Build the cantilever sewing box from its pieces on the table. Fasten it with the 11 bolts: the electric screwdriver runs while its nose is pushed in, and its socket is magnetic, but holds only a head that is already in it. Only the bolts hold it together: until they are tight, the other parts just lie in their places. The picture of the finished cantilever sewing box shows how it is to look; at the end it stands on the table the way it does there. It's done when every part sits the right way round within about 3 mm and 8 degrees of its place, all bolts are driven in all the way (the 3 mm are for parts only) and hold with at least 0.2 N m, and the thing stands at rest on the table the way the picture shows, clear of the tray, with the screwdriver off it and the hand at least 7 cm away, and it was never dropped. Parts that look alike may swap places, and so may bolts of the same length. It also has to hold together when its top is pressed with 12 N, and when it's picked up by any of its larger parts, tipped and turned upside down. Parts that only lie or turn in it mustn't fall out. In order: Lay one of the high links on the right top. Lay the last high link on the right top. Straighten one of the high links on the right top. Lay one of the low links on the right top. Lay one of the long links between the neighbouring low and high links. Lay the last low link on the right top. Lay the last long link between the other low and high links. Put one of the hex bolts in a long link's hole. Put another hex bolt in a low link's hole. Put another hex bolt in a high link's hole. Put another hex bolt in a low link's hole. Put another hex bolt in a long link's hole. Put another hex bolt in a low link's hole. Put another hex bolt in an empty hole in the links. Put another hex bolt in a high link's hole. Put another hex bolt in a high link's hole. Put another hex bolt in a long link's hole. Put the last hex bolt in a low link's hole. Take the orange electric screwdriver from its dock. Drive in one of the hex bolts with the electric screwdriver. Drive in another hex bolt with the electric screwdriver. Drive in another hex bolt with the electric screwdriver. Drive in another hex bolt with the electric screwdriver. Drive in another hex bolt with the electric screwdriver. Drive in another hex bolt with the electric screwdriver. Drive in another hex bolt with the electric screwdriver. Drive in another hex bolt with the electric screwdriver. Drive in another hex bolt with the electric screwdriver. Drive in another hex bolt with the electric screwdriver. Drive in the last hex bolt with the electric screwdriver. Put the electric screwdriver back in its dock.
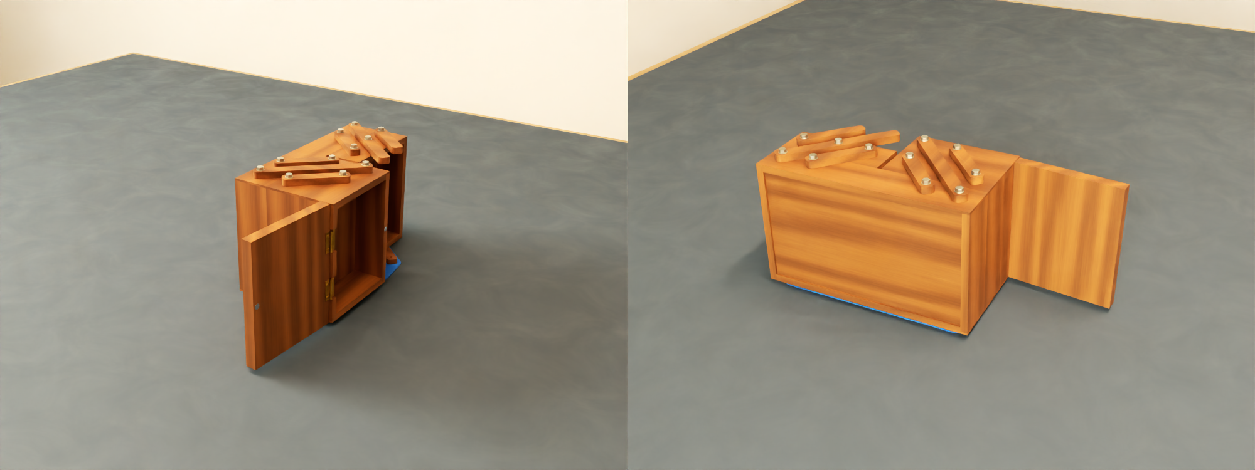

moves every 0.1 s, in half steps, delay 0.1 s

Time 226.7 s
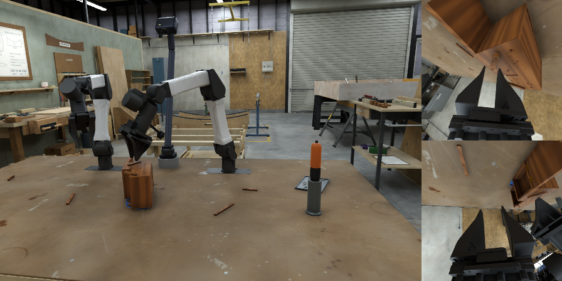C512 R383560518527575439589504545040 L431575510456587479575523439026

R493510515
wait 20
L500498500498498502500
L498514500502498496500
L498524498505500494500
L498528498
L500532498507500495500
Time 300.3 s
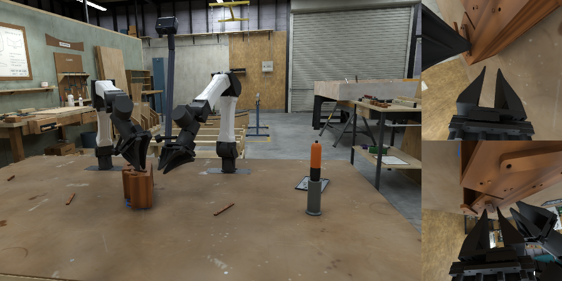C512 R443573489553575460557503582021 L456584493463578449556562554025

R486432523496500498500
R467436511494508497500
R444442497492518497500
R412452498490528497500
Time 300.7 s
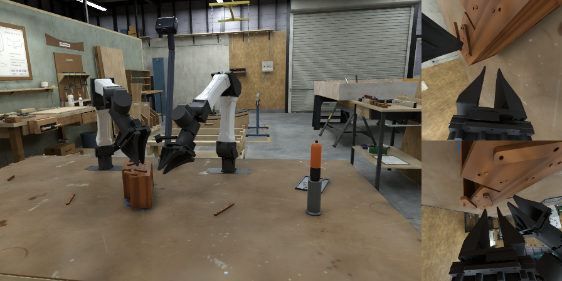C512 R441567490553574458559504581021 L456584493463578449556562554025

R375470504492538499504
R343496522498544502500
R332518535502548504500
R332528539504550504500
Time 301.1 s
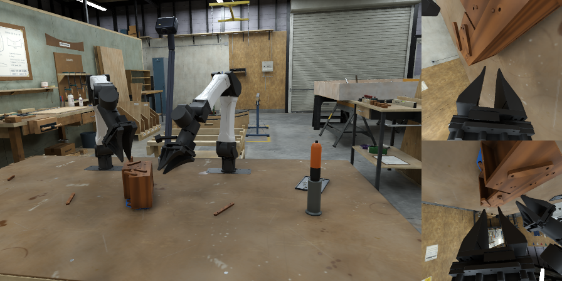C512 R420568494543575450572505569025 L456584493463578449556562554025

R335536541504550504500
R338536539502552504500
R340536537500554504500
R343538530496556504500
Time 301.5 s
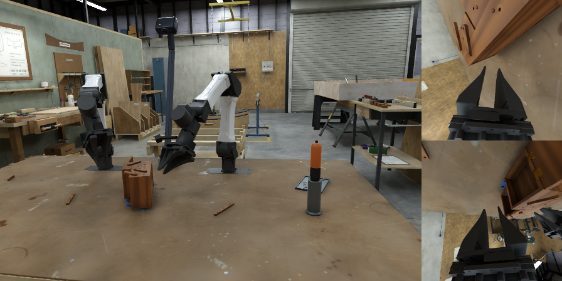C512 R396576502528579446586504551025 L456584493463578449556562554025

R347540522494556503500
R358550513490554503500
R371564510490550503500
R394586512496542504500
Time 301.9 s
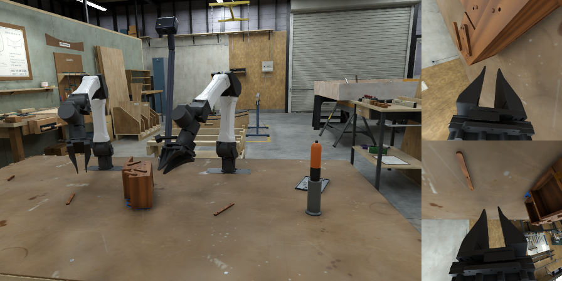C512 R376585506513581442596506529025 L456584493463578449556562554025

R422602519504532502500
R450596517506522501500
R471584511506516501500
R483572508506510501500
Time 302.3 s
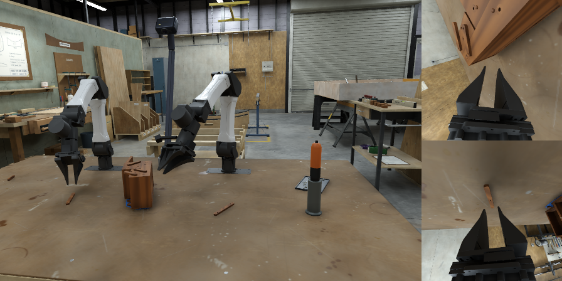C512 R369598510507583445598505520025 L456584493463578449556562554025

R489556507504508500500
R492540503504508500500
R492532501
R492528501504506500500
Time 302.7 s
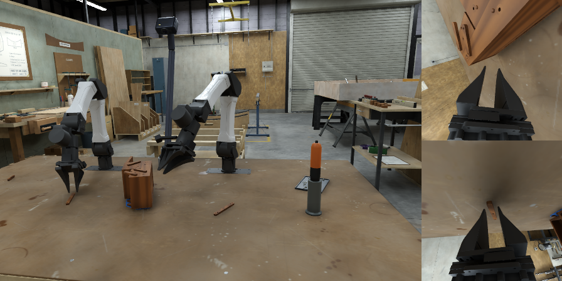C512 R369602511506584447598505519025 L456584493463578449556562554025

R491528505
R493526507506506501500
R493526507
hold
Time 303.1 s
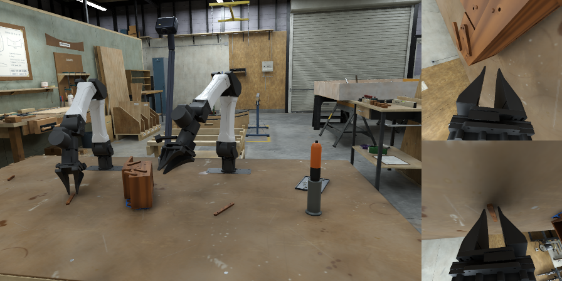C512 R369604511506585447598504519025 L456584493463578449556562554025

hold
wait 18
R496508504502502500500
R500494498498500500475
R500488496496500500500
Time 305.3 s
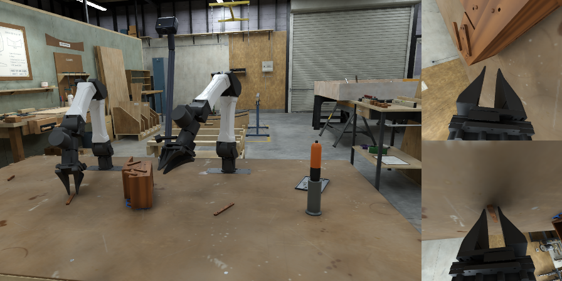C512 R369604511506585447598504519012 L456584493463578449556562554025

hold
hold
R500490498
hold
hold
R500490498
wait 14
R500486496496500500500
R501478494492500499500
R501472492490500501500
R501466492
R500464496492498501500
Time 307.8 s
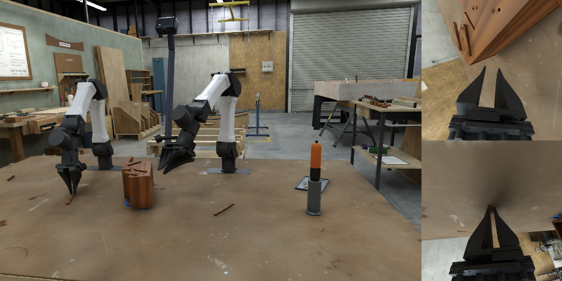C512 R369603511506584446598505519010 L456584493463578449556562554025

R499464506500498502500
R511464511510490501500
R533462509516480499500
R561448492516468499500
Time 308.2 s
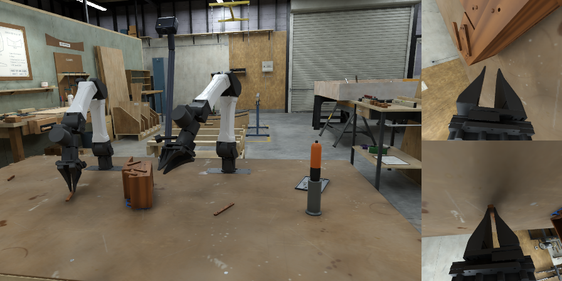C512 R370600512507585448598504520010 L456584493463578449556562554025

R592434466512456499500
R615434452512448497500
R628440446514444497500
R631448450516442499500
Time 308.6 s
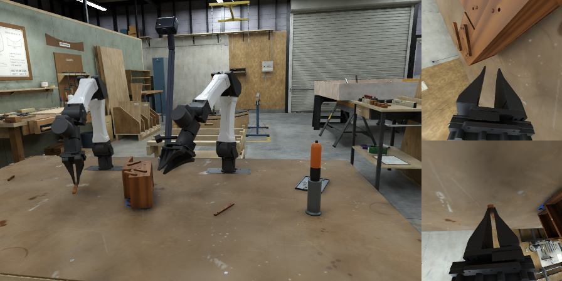C512 R383589503517585450592504538010 L456584493463578449556562554025

R635454456518440500500
R638456469518440502500
R640454481520440502500
R641450493516442501500
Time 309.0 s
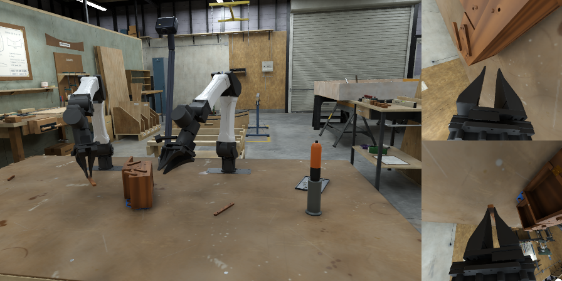C512 R402580493528586457580504560010 L456584493463578449556562554025

R640446503512446501500
R638448503504450498500
R635456491492456495500
R615484491492464495500
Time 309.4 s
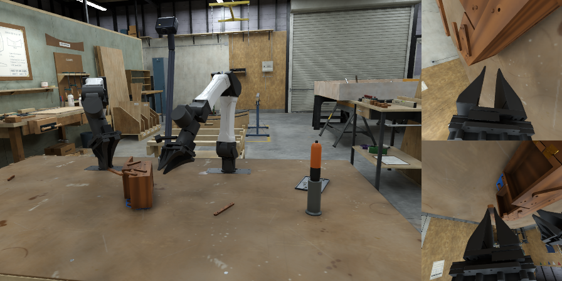C512 R422570489538585463564505577010 L456584493463578449556562554025

R582526504500474498500
R547540514504482500500
R523524516502488500500
R509510515498492498500
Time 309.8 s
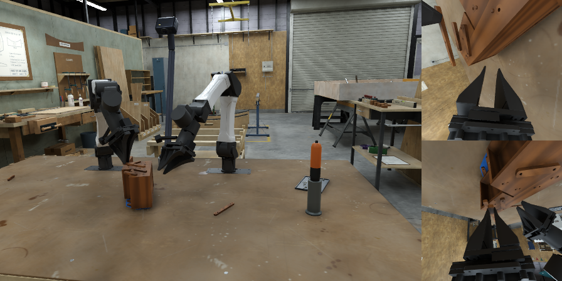C512 R432570490543583465557505582010 L456584493463578449556562554025

R503500510
R505490507
hold
R508474501
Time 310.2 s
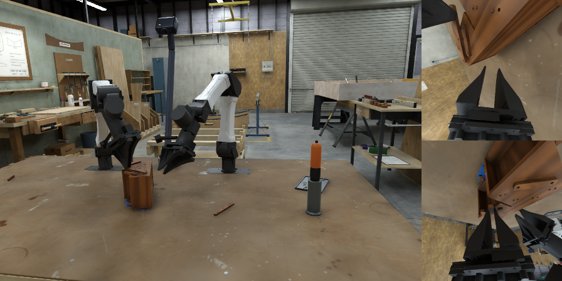C512 R431574492541585468556504583010 L456584493463578449556562554025

hold
hold
hold
hold
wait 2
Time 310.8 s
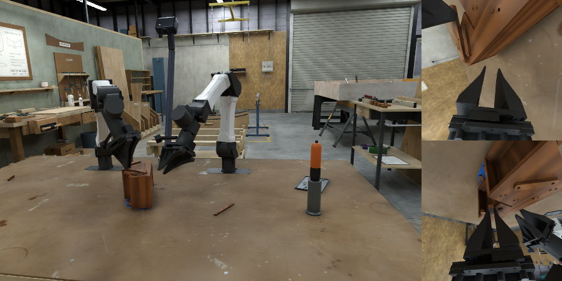C512 R431574492541585467556505583010 L456584493463578450557562554025

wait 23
R504480502494496497500
R498488498496500502500
R494494497496502504500
R494494495
R494498495498502504500
R496512498500502504500
R498520498504502504500
R500522500504500504500
R502526500506500503500
R506528501508502501500
R504530498508504501500
R501530494506506505500
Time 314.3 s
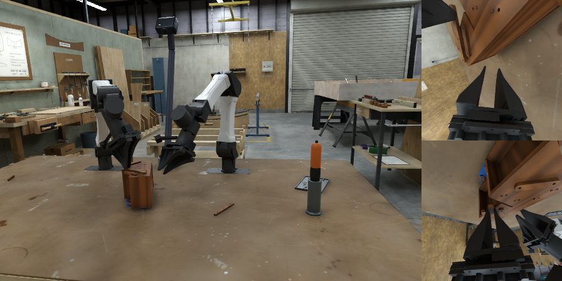C512 R431574491541585467556505582010 L456584493463578450557562554025

R495526487501506506500
R494524483497502508500
R498522484495498506500
R507522487498494502500
R515520489500492496500
R519520492503498494500
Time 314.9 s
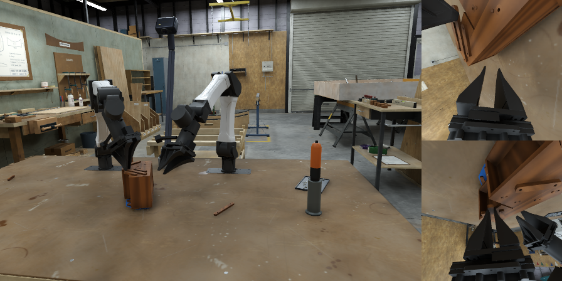C512 R431575491540586468556505583010 L456584493463578450557562554025

R515520487503502494500
R506520480498506500500
R496518474493508505500
R495518469491504507500
R494520473493502509500
R493528493503504508500
R493534507509502509500
R495536512511500507500
R497536512512498505500
R497530508510498505500
R497526506508500505500
R498526504
hold
R498526504
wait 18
R498526504508500505514
R498526504508500505506
hold
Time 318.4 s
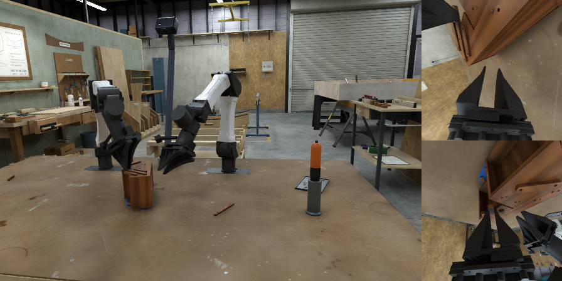C512 R431575491541586468556504583022 L456584493463578450557562554025

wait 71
R498506502502500502500
R500472502494500497500
R500454502488500495500
R500446504489500493500
R495440508
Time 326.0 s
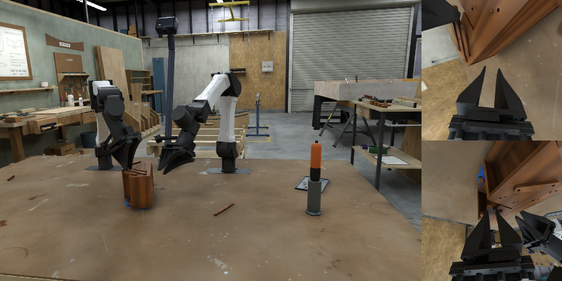C512 R431574492541585468556504583016 L456584493463578450557562554025

R490436519494500495500
R472442523496502502500
R446456523499506508500
R416462520497510512500
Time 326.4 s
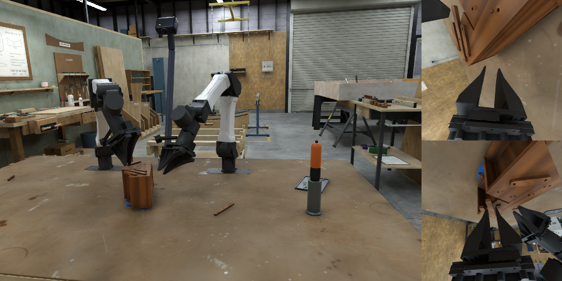C512 R429570494541585467557505582016 L456584493463578450557562554025

R386464519491516511500
R359478531491520513540
R343496548496522518540
R340510561502524520540
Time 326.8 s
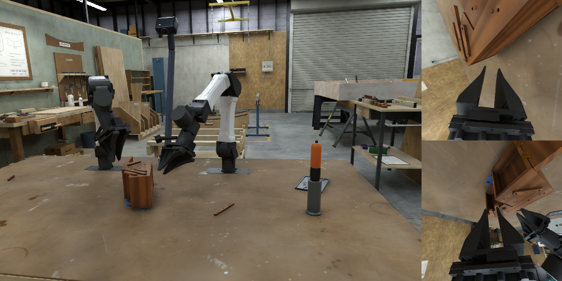C512 R411568499533587464564507576052 L456584493463578450557562554025

R340524574508524523534
R340536579514524523500
R340542579516526524500
R342540578516528524500
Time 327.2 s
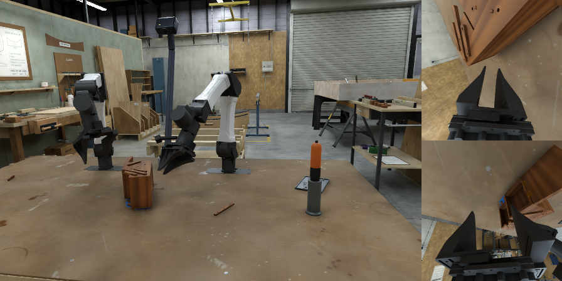C512 R392573508522592466572508569075 L456584493463578450557562554025

R342536578516530524500
R344532580518532524500
R346528578518532524500
R346530580522534522500
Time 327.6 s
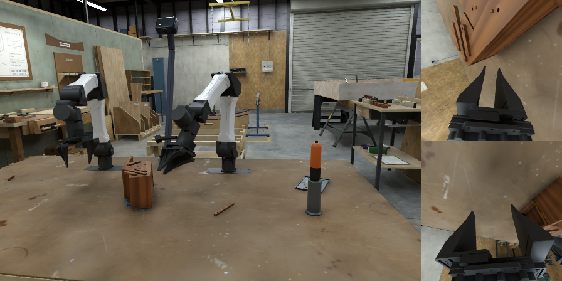C512 R368579519506596472583510554075 L456584493463578450557562554025

R348540582528536519500
R349546588533538517500
R353546593535540515500
R355542591533542513500
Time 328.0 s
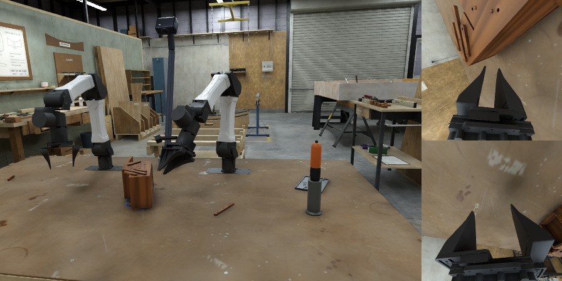C512 R346584528495598482592511536075 L456584493463578450557562554025

R354534583531542511500
R352528579529542509500
R352528583530542505500
R352524581528542503500
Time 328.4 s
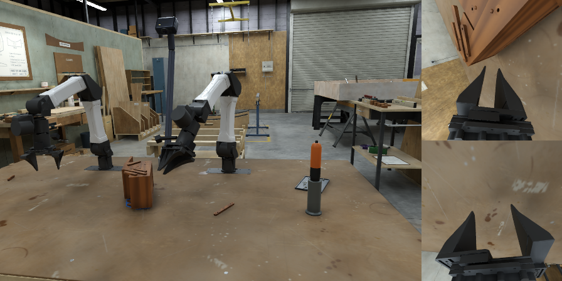C512 R326589540490599496598510515075 L456584493463578450557562554025

R352520579526542500500
R356520581526540498500
R362522580524538498500
R375522573520534496500
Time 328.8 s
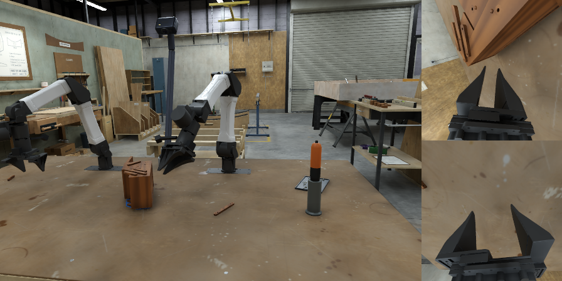C512 R305592550491599507599509493075 L456584493463578450557562554025

R392520564516530496500
R411516554513524495500
R430512544510516497500
R449510533508510497500
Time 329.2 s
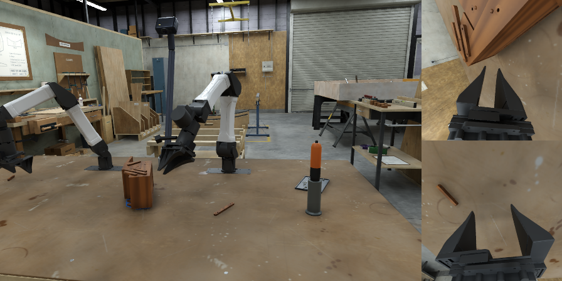C512 R293595556493599512598509480075 L456584493463578450557562554025

R464508525508506497500
R474506518
R481504514
R487504513506500497500
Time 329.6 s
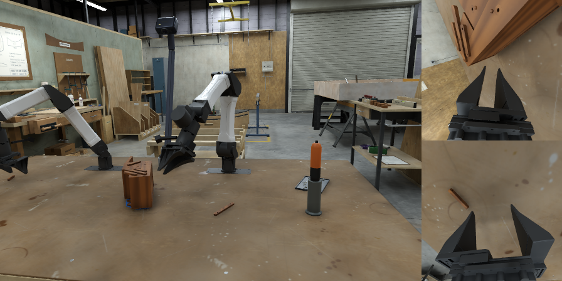C512 R289595558494599513597509477075 L456584493463578450557562554025

hold
hold
hold
hold
hold
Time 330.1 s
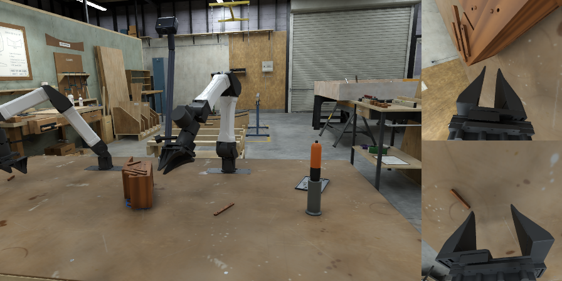C512 R288595559495599513597509477075 L456584493463578450557562554025

hold
hold
hold
hold
hold
hold
hold
hold
hold
hold
hold
hold
hold
hold
hold
hold
hold
hold
hold
R493504509
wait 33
R481506506502488500500
R445516503494456499500
R411526504486428501460
R396536518484420501460
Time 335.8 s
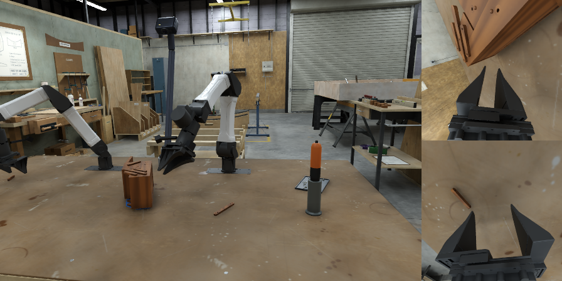C512 R284596560493599511599508490056 L456584493463578450557562554025

R399546529484426501460
R419548531488442501477
R446550523
R475554514496472496500
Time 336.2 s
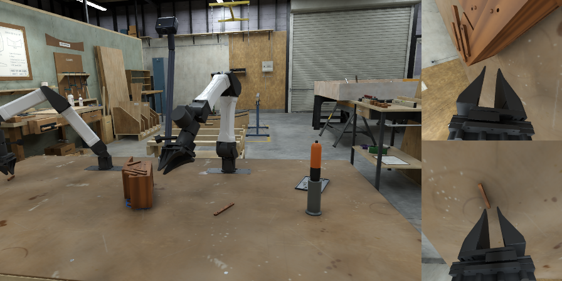C512 R273599565489599504599510513022 L456584493463578450557562554025

R493554505499480492500
R504552502
R508546501501492490500
R508540501
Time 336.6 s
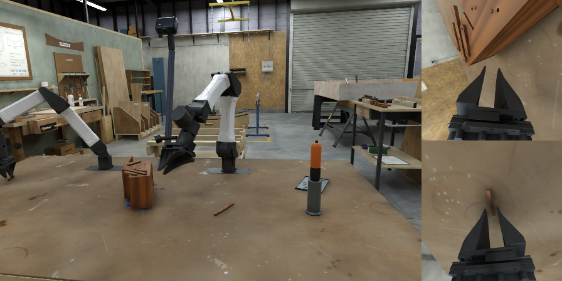C512 R272603566491600504598508518022 L456584493463578450557562554025

R506536501
R506534501501496492500
R506532501
hold
